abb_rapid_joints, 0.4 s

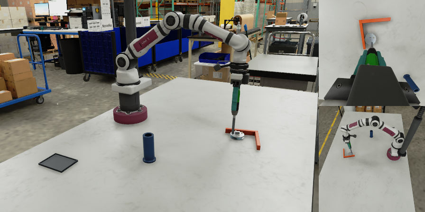R joints -4 48 65 -24 79 -24, 508 28 139, -1 -2 -100, 10 -100 2, 27. Camera 748 -943 504, -49 80 -35, 86 51 -3
MoveAbsJ [-3.7,48.4,65.3,-23.7,79.5,-24.0], vmax, fine, tool0;
g_MoveTo 27.0;

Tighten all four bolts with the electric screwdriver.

MoveAbsJ [-12.3,57.3,50.6,-41.8,95.0,-18.6], vmax, fine, tool0;
g_MoveTo 0.0;
